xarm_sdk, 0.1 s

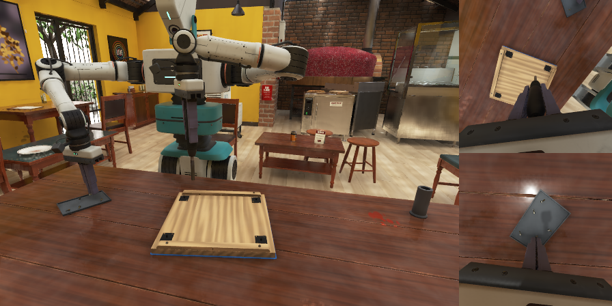R 408 -227 30, -8 3 -100, -9 -100 -3, 2. L 402 157 251, -1 2 -100, -77 -64 0, 30. Base. Camera 1078 443 440, -92 -23 -31, -24 97 1
right.set_servo_cartesian([407.6, -227.0, 29.7, -178.6, 4.7, -5.3])
right.set_gripper_position(11)
left.set_servo_cartesian([401.8, 156.6, 251.3, -179.9, 1.3, -50.0])
left.set_gripper_position(199)
base.move(0.0, 0.0, 0.0)

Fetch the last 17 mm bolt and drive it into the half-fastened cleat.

right.set_servo_cartesian([419.3, -204.7, 41.4, -173.1, 5.7, 2.5])
right.set_gripper_position(0)
left.set_servo_cartesian([404.7, 149.2, 245.0, -179.7, 1.4, -50.0])
left.set_gripper_position(0)
